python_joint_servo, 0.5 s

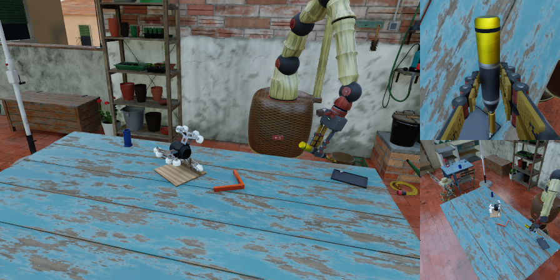R joints -30 23 25 106 -28 36 -66, 479 166 146, 3 -31 -95, -87 -48 13, 30. Torso joints 273. Base. Camera 1643 -17 664, -89 -23 -41, -25 97 2
arm.servo_j([-0.515, 0.408, 0.439, 1.845, -0.484, 0.634, -1.149])
arm.gripper.move(0.030)
torso.move(0.273)
base.move(0.000, 0.000, 0.000)

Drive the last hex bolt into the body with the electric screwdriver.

arm.servo_j([-0.480, 0.497, 0.458, 1.807, -0.382, 0.533, -1.263])
arm.gripper.move(0.000)
